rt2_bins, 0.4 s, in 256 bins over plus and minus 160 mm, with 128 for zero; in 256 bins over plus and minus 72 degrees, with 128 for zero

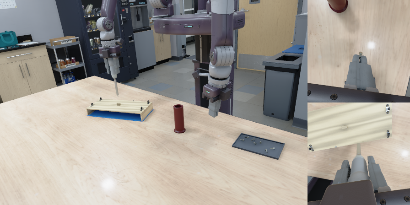R 435 -190 201, 0 1 -100, 43 -90 -1, 35. L 368 353 97, -7 -19 -98, -99 10 5, 2. Base. Camera 1031 804 487, -59 -70 -39, -73 67 -10

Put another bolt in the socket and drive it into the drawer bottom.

0 128 128 128 128 128 128 255 129 56 127 113 132 132 255 128 128 128
